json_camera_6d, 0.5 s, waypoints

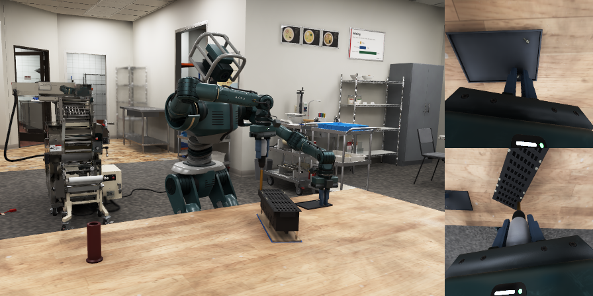R 159 27 1587, -2 99 14, -71 8 -70, 35. L 458 248 1796, -2 99 14, 97 -2 26, 11. Base. Camera 502, 2 -99 -14
{"right": {"position": [0.159, 0.027, 1.587], "rotation": [0.707, 0.110, -0.698, -0.707, 0.082, -0.703], "gripper": 0.035}, "left": {"position": [0.458, 0.248, 1.796], "rotation": [-0.256, -0.142, 0.956, 0.966, -0.021, 0.256], "gripper": 0.011}, "base": [0.000, 0.000, 0.000]}

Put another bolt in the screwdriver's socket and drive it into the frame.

{"right": {"position": [0.158, 0.032, 1.588], "rotation": [0.707, 0.116, -0.698, -0.707, 0.077, -0.703], "gripper": 0.000}, "left": {"position": [0.458, 0.249, 1.795], "rotation": [-0.257, -0.141, 0.956, 0.966, -0.022, 0.256], "gripper": 0.008}, "base": [0.000, 0.000, 0.000]}
